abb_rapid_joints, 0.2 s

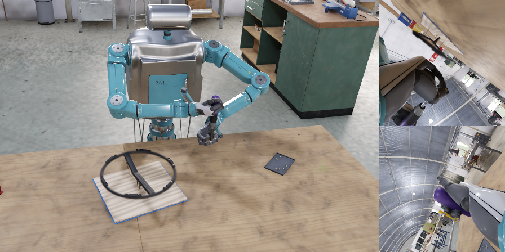R joints 73 11 -78 89 121 27 42, 562 166 344, 0 92 40, 100 1 -1, 0, tips 66 96 78, 21 30 77, 5 27 64. L joints 80 45 -113 115 -51 -55 23, 566 115 134, 99 11 8, -12 99 12, 0, tips 18 -40 106, 19 -53 108, 7 -45 63. Torso joints 238. Base. Camera 1921 -370 1093, -82 23 -52, 24 97 5
T_ROB_R: MoveAbsJ [73.5,10.6,-78.4,88.8,121.1,26.6,42.3], vmax, fine, tool0;
T_ROB_R: g_MoveTo 0.0;
T_ROB_R: Set_thumb [65.7,95.7,78.2];
T_ROB_R: Set_index [20.9,29.9,77.0];
T_ROB_R: Set_middle [5.0,27.4,63.6];
T_ROB_L: MoveAbsJ [79.5,44.7,-112.9,115.3,-51.2,-55.2,23.2], vmax, fine, tool0;
T_ROB_L: g_MoveTo 0.0;
T_ROB_L: Set_thumb [18.0,-40.5,105.6];
T_ROB_L: Set_index [19.3,-53.4,107.5];
T_ROB_L: Set_middle [6.5,-45.2,63.1];
Set_torso [238.0];
Set_base [0.0,0.0,0.0];

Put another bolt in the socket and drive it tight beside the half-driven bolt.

T_ROB_R: MoveAbsJ [73.5,10.7,-78.5,88.8,121.2,26.5,42.1], vmax, fine, tool0;
T_ROB_R: Set_thumb [64.2,95.3,80.1];
T_ROB_R: Set_index [21.7,30.8,65.7];
T_ROB_R: Set_middle [5.7,32.8,57.2];
T_ROB_L: MoveAbsJ [81.9,47.9,-114.7,113.2,-61.3,-45.7,33.4], vmax, fine, tool0;
T_ROB_L: Set_thumb [18.5,-43.7,104.2];
T_ROB_L: Set_index [19.3,-50.2,105.0];
T_ROB_L: Set_middle [6.5,-44.6,63.9];
Set_base [0.0,-0.1,0.0];
